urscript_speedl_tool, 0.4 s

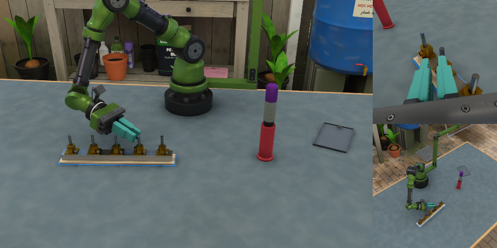R -152 600 988, 81 28 -51, -52 -5 -85, 12. Camera 668, 0 50 87, 100 1 0

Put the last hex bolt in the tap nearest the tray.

speedl(in_tool([0.102, -0.122, 0.026, 0.28, -0.23, -0.80]), a=5)
rq_move(222)
